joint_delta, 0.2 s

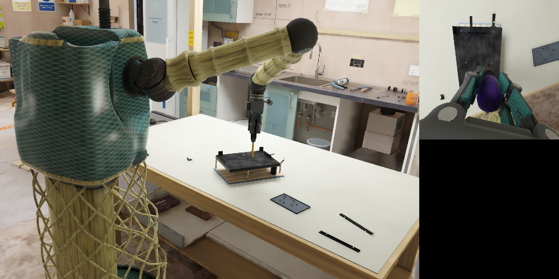R joints 142 62 20 121 99 61 -81, 586 -412 256, -1 0 -100, -82 -57 0, 32. Torso joints 753. Base. Camera -1014 -1028 800, 83 44 -34, 48 -87 4

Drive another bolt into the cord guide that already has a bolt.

R514495489530501496650468
